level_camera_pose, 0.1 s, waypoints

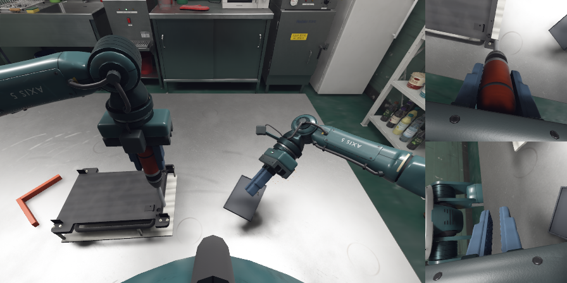R 101 455 294, -67 54 -51, -5 65 76, 12. L -129 325 273, 0 100 0, 100 0 3, 34. Base. Head 0 44. Camera 1373, 0 69 72, 100 0 0
R525614324433554449495565576012 L468581318500600500600500503034 B500500500 E500500

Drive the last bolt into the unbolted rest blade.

R530614329451575455535564568012 L466583318500600500600500503024 B500499500 E501498
